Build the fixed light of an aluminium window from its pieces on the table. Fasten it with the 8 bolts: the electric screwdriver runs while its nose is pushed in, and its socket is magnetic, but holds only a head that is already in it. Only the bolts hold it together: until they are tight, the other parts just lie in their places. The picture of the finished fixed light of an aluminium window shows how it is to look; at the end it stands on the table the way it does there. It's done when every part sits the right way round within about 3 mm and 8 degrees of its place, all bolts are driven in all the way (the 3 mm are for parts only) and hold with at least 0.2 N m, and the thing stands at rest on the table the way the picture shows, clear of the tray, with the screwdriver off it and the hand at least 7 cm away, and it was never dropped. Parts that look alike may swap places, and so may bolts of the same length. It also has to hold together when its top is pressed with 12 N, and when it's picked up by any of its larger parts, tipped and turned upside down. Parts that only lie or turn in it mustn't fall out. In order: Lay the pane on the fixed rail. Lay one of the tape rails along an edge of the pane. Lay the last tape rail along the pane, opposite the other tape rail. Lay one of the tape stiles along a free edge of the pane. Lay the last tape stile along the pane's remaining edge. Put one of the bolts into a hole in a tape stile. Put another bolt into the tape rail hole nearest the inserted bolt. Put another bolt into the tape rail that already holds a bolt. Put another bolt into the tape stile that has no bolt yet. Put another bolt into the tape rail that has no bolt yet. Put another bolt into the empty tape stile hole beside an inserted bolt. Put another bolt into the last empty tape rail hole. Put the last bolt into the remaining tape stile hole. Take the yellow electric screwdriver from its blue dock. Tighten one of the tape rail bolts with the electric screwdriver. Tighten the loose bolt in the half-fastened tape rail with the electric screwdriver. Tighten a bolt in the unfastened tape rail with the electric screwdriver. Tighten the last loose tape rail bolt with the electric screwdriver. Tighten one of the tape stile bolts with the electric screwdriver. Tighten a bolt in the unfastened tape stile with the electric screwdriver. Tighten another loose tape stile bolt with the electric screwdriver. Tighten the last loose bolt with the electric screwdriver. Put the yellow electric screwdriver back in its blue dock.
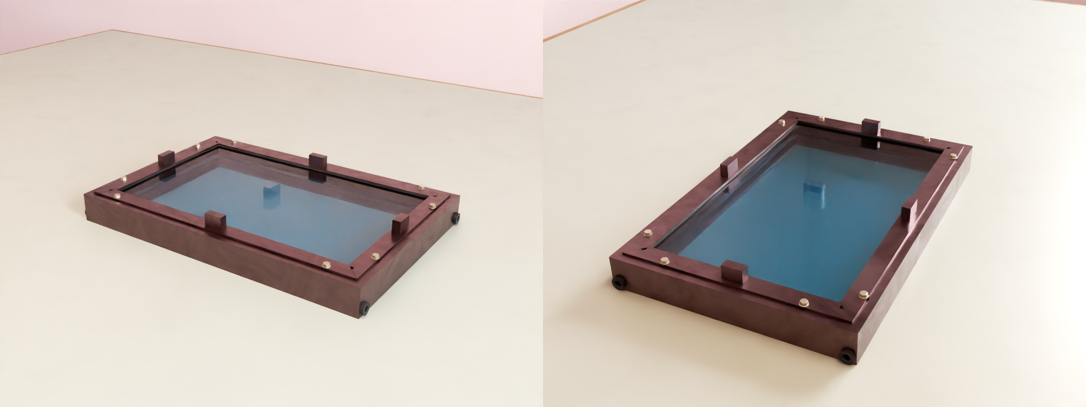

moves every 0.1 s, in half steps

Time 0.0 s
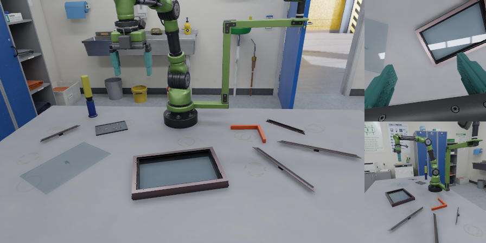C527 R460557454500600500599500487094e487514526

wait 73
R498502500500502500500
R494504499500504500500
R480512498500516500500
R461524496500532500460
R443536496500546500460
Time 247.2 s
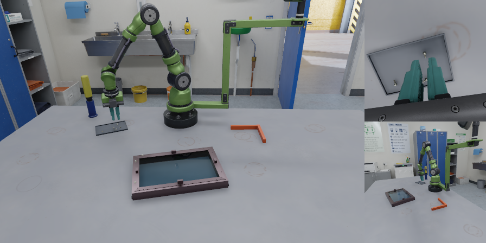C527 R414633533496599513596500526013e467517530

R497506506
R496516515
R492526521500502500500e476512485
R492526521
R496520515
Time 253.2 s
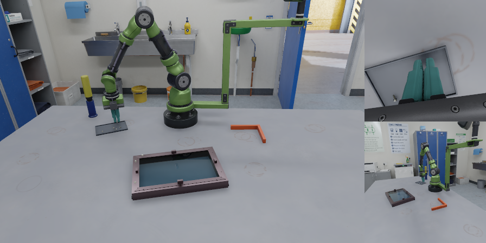C527 R413638538498599513597499524006e462520527

R523478451493526491500
R536492427490538485500
R546496412490544479500
R550496406491548475500
R547494404493552473500
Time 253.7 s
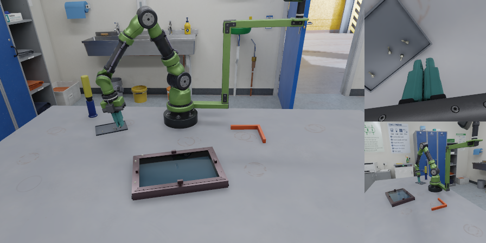C527 R425634515519598502597482484006e465519523

R545494404495552470500
R545494404497550470500
R545492404500550468500
R545490404502548466500
R544490406504546465500
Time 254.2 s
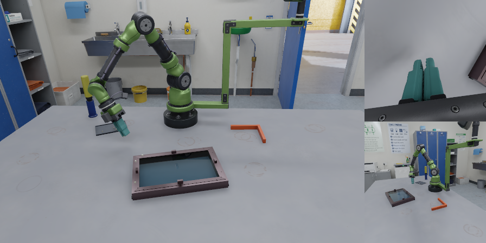C527 R437632488545588486569456442006e462524514

R545488404508546465500
R545486402512544464500e495526456
R545488404514542462500
R546490408514540460500
R546492408516538460500
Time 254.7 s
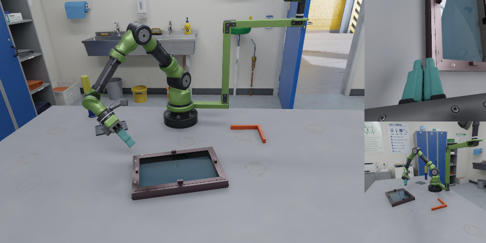C527 R450629461566571474522449417006e459531503

R546492406517536460500
R544490406521534457500
R541486405523532457500
R542486407523530457500
R542488409523528455500
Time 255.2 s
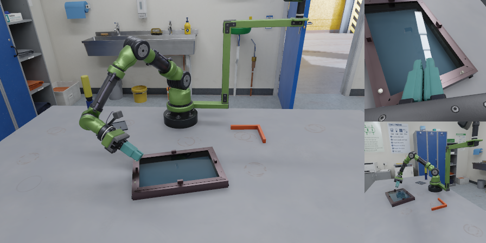C527 R462625435581546464477469408006e458542491

R540488411525524455500
R539490415525520457500
R532500430522516465500
R522510449515510474500
R513514472508506485500
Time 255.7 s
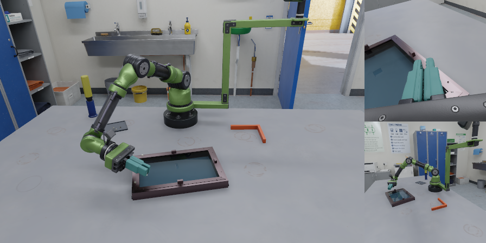C527 R470624417588526460459498409006e458556481

R505514489
R500510496
R500504500500500500500
hold
hold
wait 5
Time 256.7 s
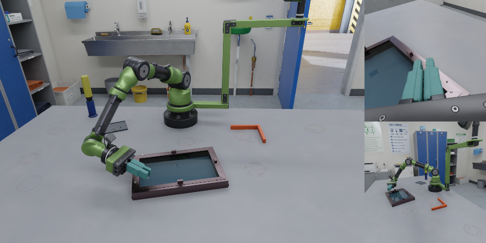C527 R470626415588524459458500409006e457559480

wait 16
R498500496
R497502492
R494504485
R491508473
R490510469
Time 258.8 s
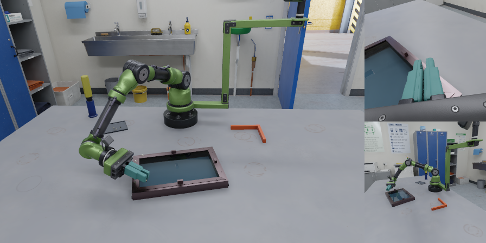C527 R469627412588524459458500409006e457562479

R491510477
R493510489
R495508494
R498508498
R500506500
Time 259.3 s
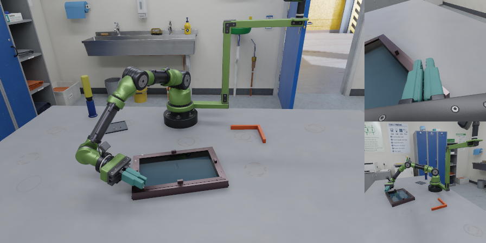C527 R468630408588524459458500409006e456567477

R500506500
R498506502e504506496
R498506502
R500506500
R500504500
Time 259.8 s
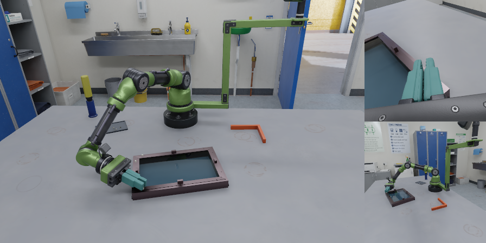C527 R467632408588524459458500409006e456568477

hold
R498502500
hold
hold
hold
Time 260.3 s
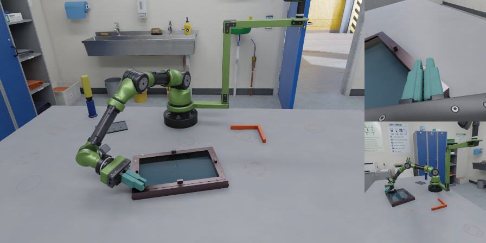C527 R467632408588524459458500409006e456569477

hold
hold
hold
hold
hold
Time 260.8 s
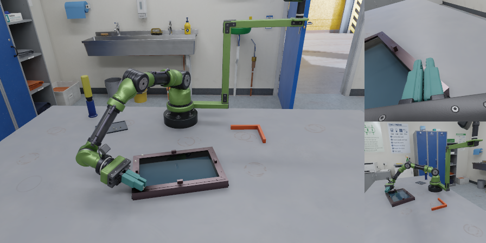C527 R467632408588524459458500409006e456569477

hold
R500502500500500500517
hold
hold
hold
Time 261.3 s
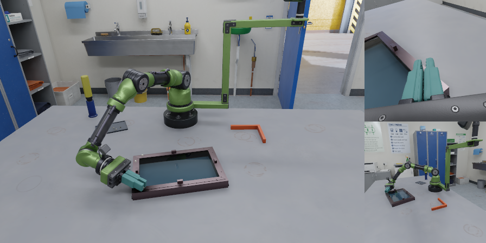C527 R467632408588524459458500409006e456569477

hold
hold
hold
hold
hold
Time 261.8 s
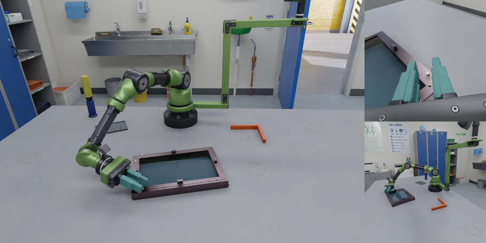C527 R467632408588524459458500409023e456569477

hold
hold
hold
hold
hold
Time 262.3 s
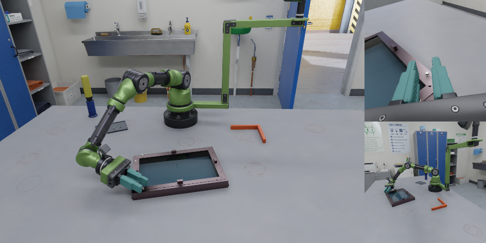C527 R467632408588524459458500409023e456569477

hold
hold
hold
hold
hold
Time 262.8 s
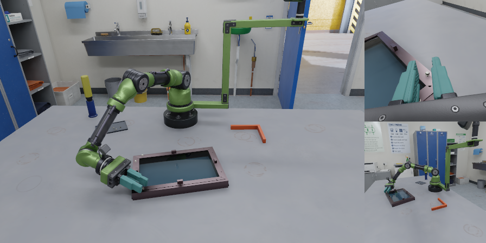C527 R467632408588524459458500409023e456569477

hold
hold
hold
hold
hold
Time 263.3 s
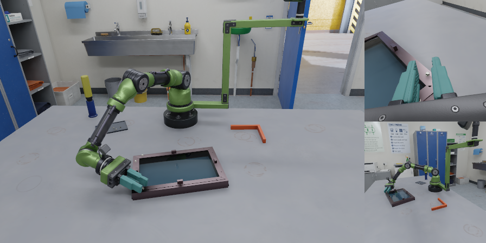C527 R467632408588524459458500409023e456569477

hold
hold
hold
hold
hold
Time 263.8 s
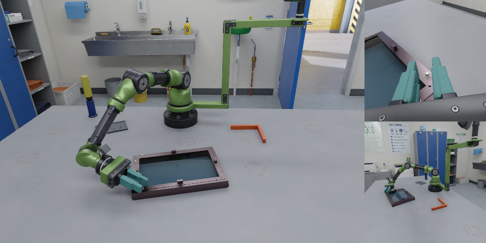C527 R467632408588524459458500409023e456569477

hold
hold
hold
hold
hold
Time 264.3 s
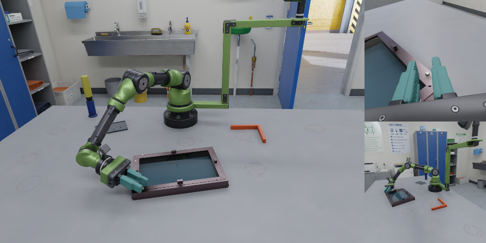C527 R467632408588524459458500409023e456569477

hold
hold
hold
hold
hold
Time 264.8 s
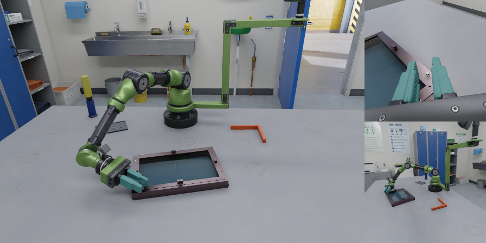C527 R467632408588524459458500409023e456569477

hold
hold
hold
hold
hold
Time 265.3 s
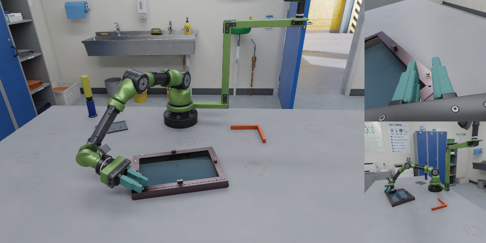C527 R467632408588524459458500409023e456569477

hold
hold
hold
hold
hold
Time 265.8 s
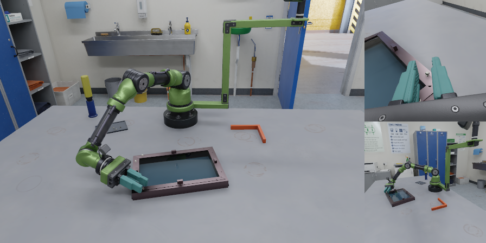C527 R467632408588524459458500409023e456569477

hold
hold
hold
hold
hold
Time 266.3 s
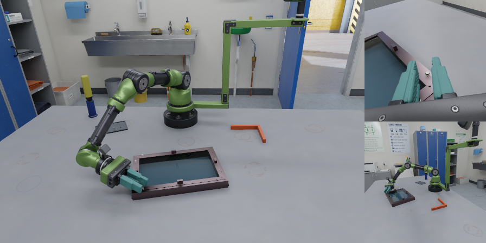C527 R467632408588524459458500409023e456569477

hold
hold
hold
hold
hold
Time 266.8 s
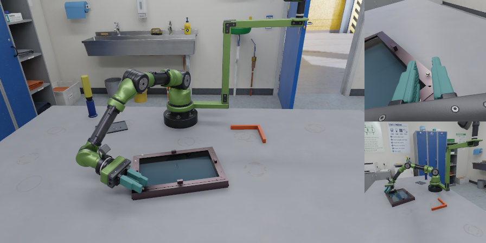C527 R467632408588524459458500409023e456569477

hold
hold
hold
hold
hold
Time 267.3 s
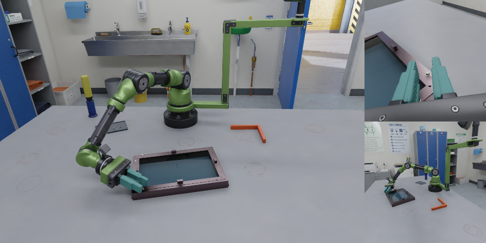C527 R467632408588524459458500409023e456569477

hold
hold
hold
hold
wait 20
R500496500
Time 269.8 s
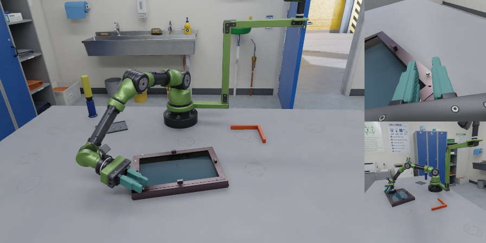C527 R467632408588524459458500409023e456569477

R500486500
R496476504
R493470511502500502500
R483476526507502507500
R471490550513504511500
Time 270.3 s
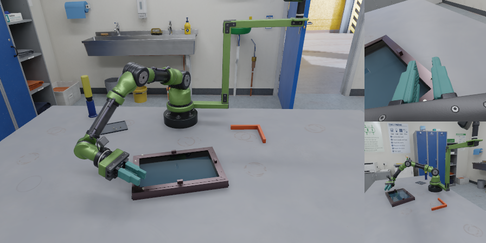C527 R465626411587527459457501410023e457562479

R460498569520506514490
R457500583522506518500
R454502588522506520500
R448502587522508518500
R446502587524508517500
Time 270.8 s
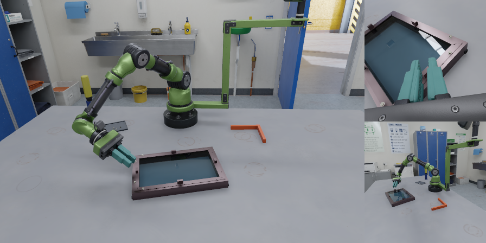C527 R453626434578548460449511415013e458547487

R448502589524508519500
R450502588522510520500
R448504589520512520500e512470521
R446508587520512520500
R444508587520512520500
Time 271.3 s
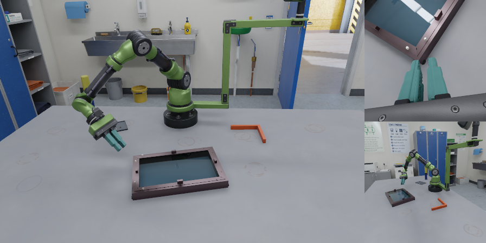C527 R439627458563569465438518424013e460538494

R442504587520512520500
R444502587520514520500
R443502585519514522500
R443504583517514522500
R443504583516516520500
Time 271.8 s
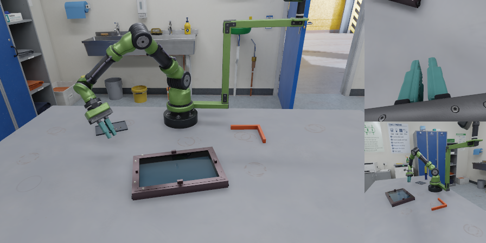C527 R425628480545584471426517435013e461533499

R443502585516516520500
R446500587517516522500
R446500587515516522500
R445498585512516521500e493500505
R447498583512518521500
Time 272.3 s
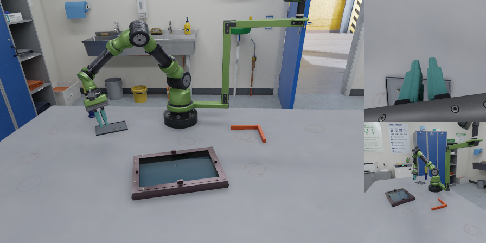C527 R409628504523595478414510450013e459532502

R454504574510516519500
R464514558508512515500
R476518539507508511500
R488518519
R495514507
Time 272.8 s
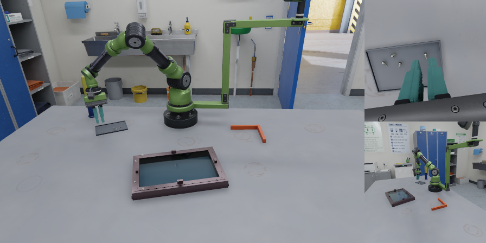C527 R399632521507598484408501461013e455534503

hold
R500502498500500502500
R500500500
hold
hold
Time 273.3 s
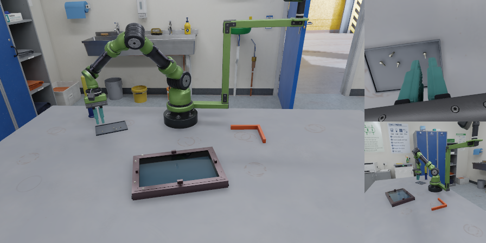C527 R399632521507599484408500461013e455534503

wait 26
R502504498
R503510494
R506522483
R509528477
R508528481
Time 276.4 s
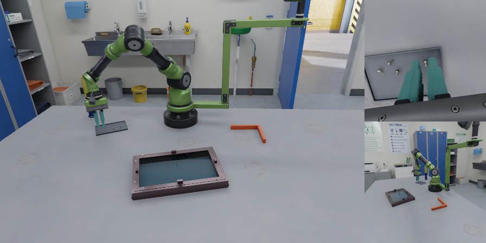C527 R400637517507599485408500461013e455536501

R504522485
R503516494
R502512500
R500510502
R500508500
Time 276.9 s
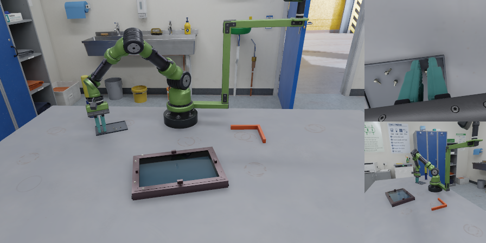C527 R401641516507599484408500461013e454538499

R500506500
R500504502
R500504502
R500504500
hold
R500502500500500500487
hold
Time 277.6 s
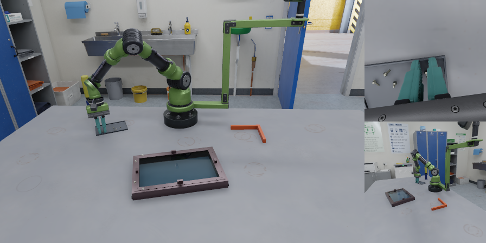C527 R401642516507599484408500461013e453538499

hold
hold
hold
hold
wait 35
R502496498
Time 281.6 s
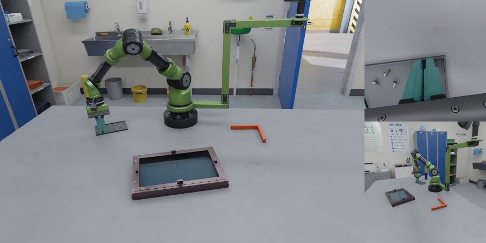C527 R401642516507599484408500461006e453538499

R502488498
R502470496500498500500
R501448492500494502500
R507446477501482508500
R517464458502468516500
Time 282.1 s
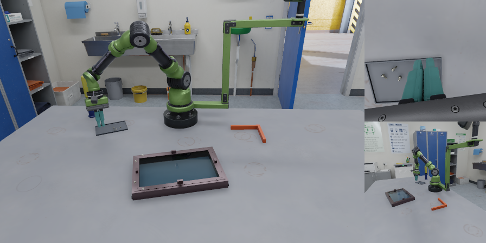C527 R403632512503599485412496452006e460532501

R527484440505458522500
R532494428507450525500
R537496423509444525500
R544494426511444525500e574484497
R544496430515444524500
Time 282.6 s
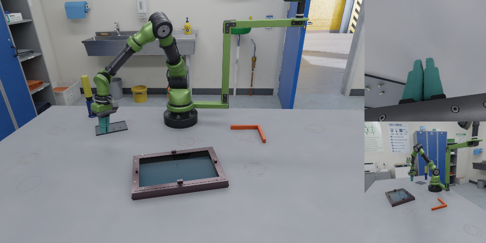C527 R413630492485599491449485415006e480525500

R541498435517444524500
R543496437517446524500
R547494436519446522500
R547494440523446522500
R544494445525448521500
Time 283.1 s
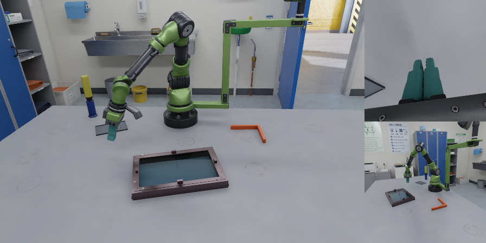C527 R424629476468595497497496400006e499525499

R544496449527448521500
R547494452529448521500
R551494454530450519500
R555496457534450518500
R558496459536450518500
